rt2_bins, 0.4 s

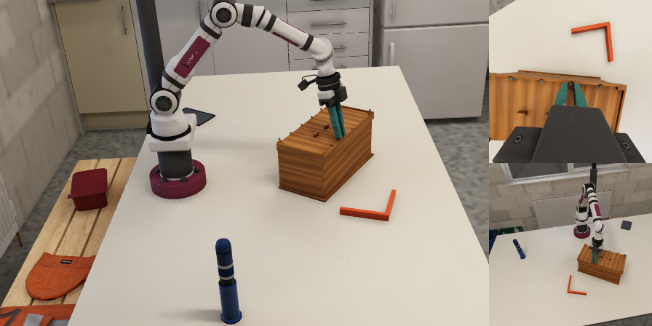R 489 -20 164, 19 -13 -97, -54 -84 0, 12. Camera 363 -1603 975, -8 87 -49, 100 5 -8

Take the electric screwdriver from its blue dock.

0 128 128 133 128 128 128 216
